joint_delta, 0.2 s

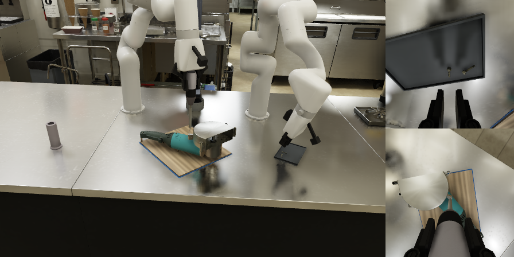R joints 113 21 -87 101 23 68 -8, 489 0 318, 16 10 -98, 50 -87 -1, 38. L joints 21 10 -36 135 19 54 18, 421 391 66, -21 -24 -95, 73 -69 1, 15. Camera 1468 48 674, -88 -3 -48, -5 100 3

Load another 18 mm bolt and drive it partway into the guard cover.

R500500499498500502500462 L532518474505516483495500
